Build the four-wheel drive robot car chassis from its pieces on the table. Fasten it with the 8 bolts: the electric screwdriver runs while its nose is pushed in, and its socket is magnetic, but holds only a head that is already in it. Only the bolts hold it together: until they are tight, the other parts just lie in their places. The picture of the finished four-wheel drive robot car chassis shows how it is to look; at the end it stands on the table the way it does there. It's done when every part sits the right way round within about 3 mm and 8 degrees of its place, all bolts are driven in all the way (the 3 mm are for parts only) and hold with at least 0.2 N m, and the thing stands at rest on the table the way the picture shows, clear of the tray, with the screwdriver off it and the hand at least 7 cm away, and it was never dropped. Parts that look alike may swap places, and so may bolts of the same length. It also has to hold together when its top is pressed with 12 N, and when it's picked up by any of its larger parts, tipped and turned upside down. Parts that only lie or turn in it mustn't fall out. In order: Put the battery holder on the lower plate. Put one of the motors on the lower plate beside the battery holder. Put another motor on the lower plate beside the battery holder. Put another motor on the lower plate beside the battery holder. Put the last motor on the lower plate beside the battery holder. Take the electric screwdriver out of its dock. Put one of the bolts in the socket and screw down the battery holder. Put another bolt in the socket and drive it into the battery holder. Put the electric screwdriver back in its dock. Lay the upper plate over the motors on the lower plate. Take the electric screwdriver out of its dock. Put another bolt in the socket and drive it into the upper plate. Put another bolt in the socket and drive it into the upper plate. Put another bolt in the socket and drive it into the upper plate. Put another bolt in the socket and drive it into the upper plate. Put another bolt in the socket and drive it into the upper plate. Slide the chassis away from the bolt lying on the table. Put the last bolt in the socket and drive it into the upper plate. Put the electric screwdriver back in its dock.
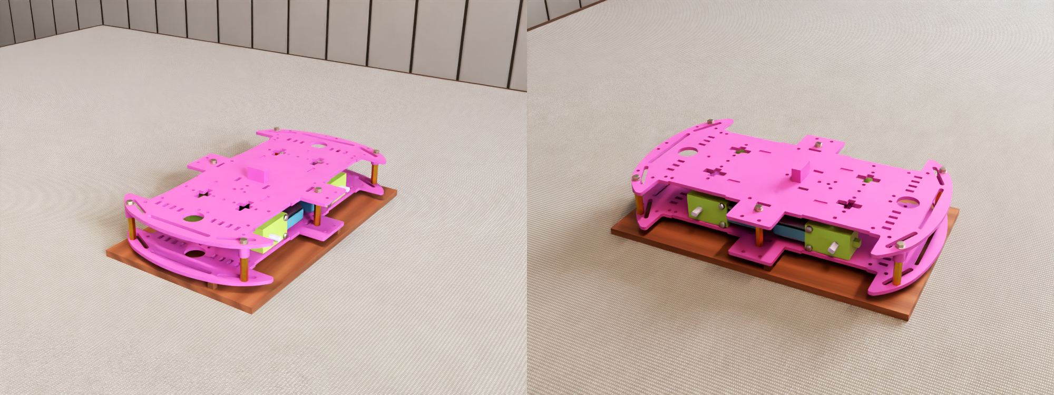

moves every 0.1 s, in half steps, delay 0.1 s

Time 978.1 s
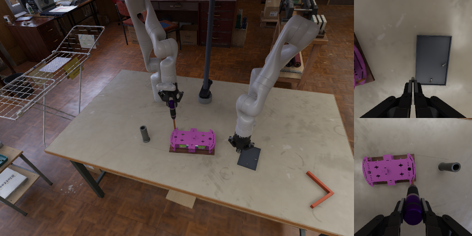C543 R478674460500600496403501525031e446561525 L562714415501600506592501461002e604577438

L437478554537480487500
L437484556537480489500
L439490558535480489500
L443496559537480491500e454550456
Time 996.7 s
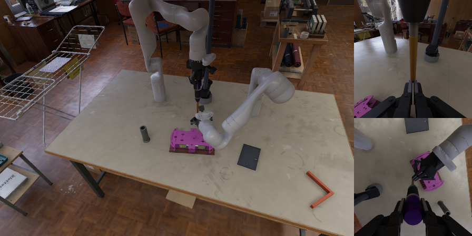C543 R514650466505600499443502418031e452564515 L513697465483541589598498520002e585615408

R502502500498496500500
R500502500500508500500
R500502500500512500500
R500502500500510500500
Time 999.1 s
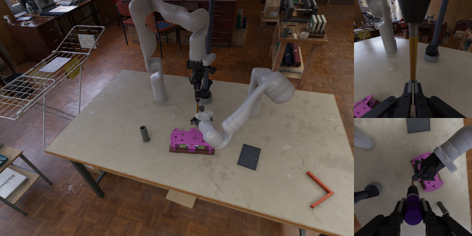C543 R514650466505600499442502418031e452565515 L513698465483541589598498520002e585615408

R500500500500526500500
hold
R500502500500502500500
R500502500498490500500
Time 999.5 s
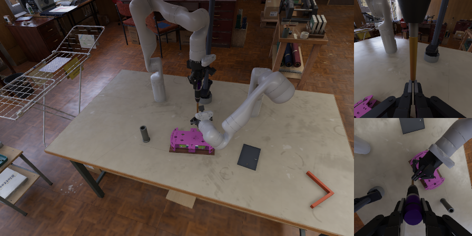C543 R514650466504600499433502426031e453564516 L513698465483541589598498520002e585616408

R500504500500488500500
R500502500500492498500
hold
R500502500
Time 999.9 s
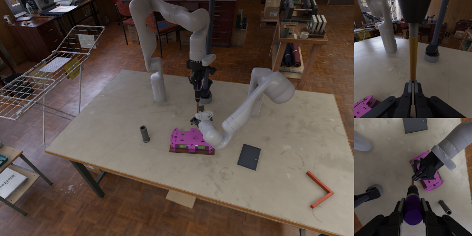C543 R514651466504600499438502422031e452564516 L513698465483541589598498520002e585616408

hold
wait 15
R500502498500512500500
R500502498500526500500
R500502500500522500500
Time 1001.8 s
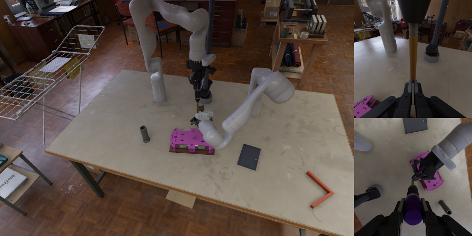C543 R514650466504600499436502423031e452564516 L513698465483541589598498520002e585615408

R500502500498504500500
R502504502498492500500
R500504500500488500500
hold
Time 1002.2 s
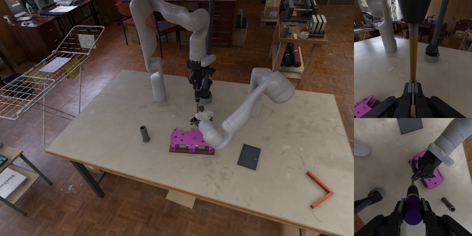C543 R514651466504600498431502427031e453564516 L513698465483541589598498520002e585615408

R500504500500496498500
R500504500
R500502500
hold
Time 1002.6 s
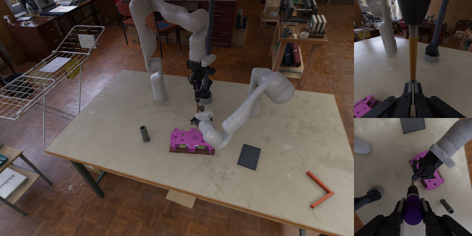C543 R514651466505600499434502425031e452564516 L513698465483541589598498520002e585616408

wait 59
L498498500500498500507
hold
hold
hold
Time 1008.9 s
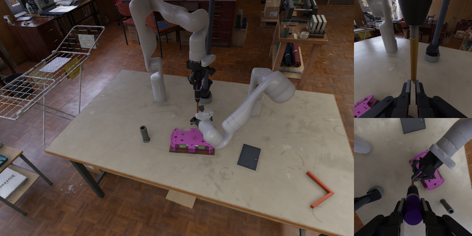C543 R514651466505600499434502425031e452564516 L513697465482542589598498521014e585615408

hold
hold
hold
R502494500 L501498494
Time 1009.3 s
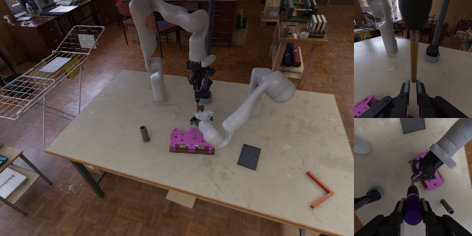C543 R514651466505600498434502425031e452564516 L513697465482541589598498521013e585615408

R502490500 L503496488
R500486500 L504490478
R500488500 L505486469
R500490500 L513488465498496500500
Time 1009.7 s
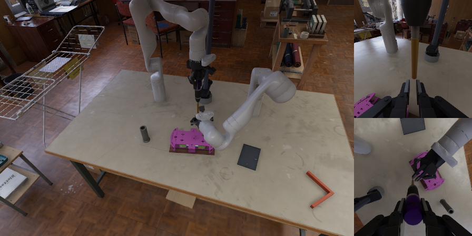C543 R514650466505600498434502425031e452564516 L513696462482541589598498521013e586615408

Re497502494 L520496460494490499500e527476508
L530504459486482495500
L537510463481476494500
R503502492 L545518460477470492500
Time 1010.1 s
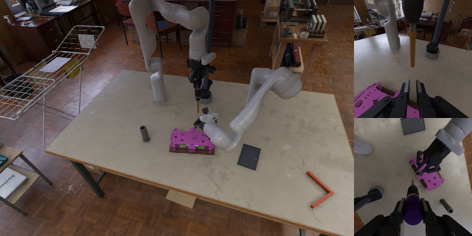C543 R514649466505600498434502425031e452564516 L517695455476546586596498528013e591610409

R508504479 L547518460477468490500
R514510457500500502500 L548516457475468488500
R520514438 L550514457477468488500
R529520419 L552512453477468486500
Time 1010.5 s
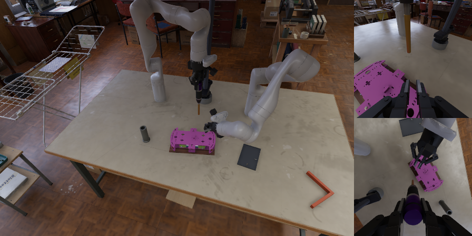C543 R516650462505600498434502425031e454566511 L526699446463561570587498548013e605597417

R535522404 L554512451478466484500
R537526398 L556510453478466482500
R537526396 L560508452478464482500
R537528400 L562504454478464480500
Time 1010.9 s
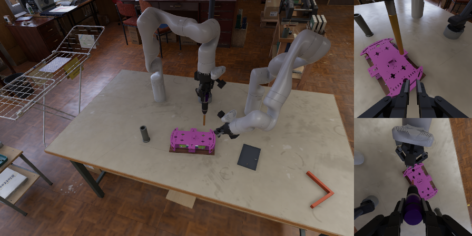C543 R522655443504600499434502425031e463577494 L537702436456575549573498569013e613584429

R534532407 L568504454480464476500
R526542431 L570504453482462474500
R514550461 L572504453484460473500
R507548483498500498500 L574506455485460471500
